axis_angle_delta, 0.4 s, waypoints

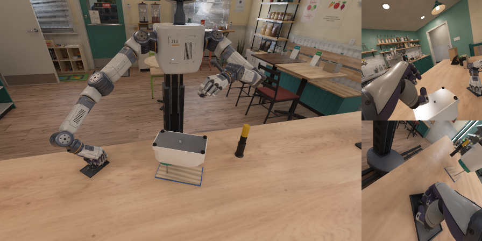R 471 -516 -1, 0 -1 -100, -9 100 -1, 2, tips 17 34 106, 18 59 107, 6 44 72, -10 40 65, -21 40 59. L 556 -37 365, 14 -69 -71, -65 48 -59, 13, tips 17 -27 106, 17 -67 107, 6 -43 74, -10 -40 66, -22 -39 60. Base. Camera 1192 -284 687, -81 22 -55, 25 97 2

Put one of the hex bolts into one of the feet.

right position: 0.1 0.2 -0.1; rotation: -0.17 -0.06 -0.98 0.8; gripper: 0.3; thumb: 0.0 0.0 0.0; index: -0.1 0.3 0.2; middle: 0.0 0.0 0.3; ring: 0.0 0.0 0.0; little: 0.0 0.0 0.1
left position: 0.1 -0.1 0.0; gripper: 1.3; thumb: 0.0 0.0 0.0; index: 0.0 0.0 0.1; middle: 0.0 0.0 -0.1; ring: 0.0 0.0 0.0; little: 0.0 0.0 0.0
base: 0.0 0.0 0.0
